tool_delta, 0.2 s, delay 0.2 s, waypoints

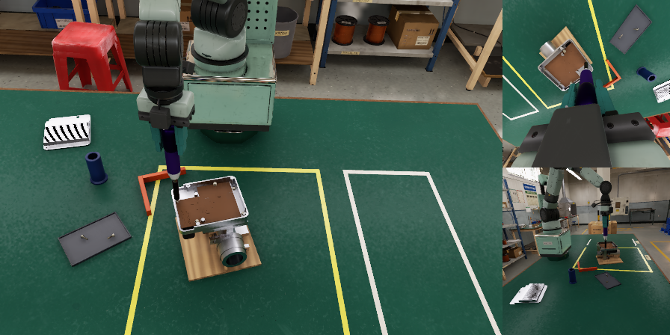R -135 573 646, 0 100 1, -99 0 17, 35. Camera 869, 3 70 72, 100 -5 0

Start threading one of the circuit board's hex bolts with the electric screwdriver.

R499500502500500502492
